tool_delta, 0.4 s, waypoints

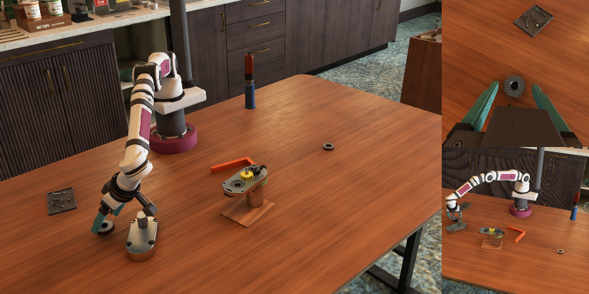R -332 689 882, -49 82 29, 50 -1 86, 66. Camera 737, -3 49 87, 100 5 0

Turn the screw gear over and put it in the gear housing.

R491498525499500502500
